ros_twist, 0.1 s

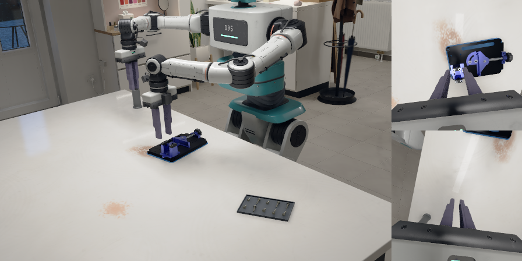R 420 -330 178, 0 0 -100, 98 20 0, 15. L 510 36 94, 0 0 -100, -98 -19 0, 38. Base. Camera 1251 1300 703, -53 -76 -38, -80 59 -6

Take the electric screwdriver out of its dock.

right_twist: {linear: {x: 0.000, y: 0.000, z: 0.000}, angular: {x: 0.00, y: 0.00, z: 0.00}}
right_gripper: {position: 0.015}
left_twist: {linear: {x: 0.000, y: 0.000, z: 0.022}, angular: {x: 0.00, y: 0.00, z: 0.00}}
left_gripper: {position: 0.038}
cmd_vel: {linear: {x: 0.000, y: 0.000}, angular: {z: 0.00}}
